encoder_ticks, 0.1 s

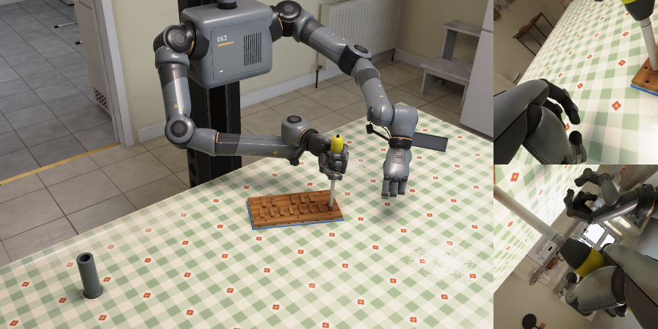R joints 37 24 -52 85 -45 -49 0, 710 -52 187, 84 -54 -3, 54 84 -1, 0, tips 38 58 105, 24 37 70, 6 36 70, -12 33 63. L joints 62 35 -55 60 77 -51 -14, 744 120 70, 0 0 -100, -72 69 -1, 1, tips 18 -34 107, 25 -59 109, 6 -44 75, -13 -41 66. Torso joints 598. Base. Camera 1553 -823 950, -72 42 -55, 52 86 -2
2469,2319,1452,3012,1537,1491,2050,0,38,58,105,24,37,70,6,36,70,-12,33,63,2756,2442,1418,2731,2929,1468,1884,1,18,-34,107,25,-59,109,6,-44,75,-13,-41,66,598,0,0,2048

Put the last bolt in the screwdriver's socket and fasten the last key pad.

2466,2318,1450,3005,1529,1494,2057,0,37,62,103,22,45,56,9,46,58,-10,44,54,2757,2440,1418,2727,2930,1468,1882,1,18,-34,107,26,-59,109,6,-44,74,-13,-41,65,598,0,0,2048
